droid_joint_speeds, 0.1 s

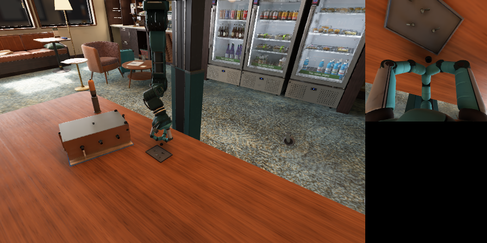R joints -53 -3 108 29 -78 132, 231 290 21, 0 -1 -100, 21 -98 1, 1, tips 0 -10 130, 8 4 129, -7 4 129. Torso joints 689. Base. Camera 618 1034 616, -49 -71 -50, -83 56 1

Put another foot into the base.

[-0.07, -0.04, 0.04, -0.37, 0.30, 0.71, 0.86, 0.000, 0.000, 0.000, 0.000, 0.000, 0.000, 0.000, 0.000, 0.000, 0.000, 0.000, 0.000, 0.00]
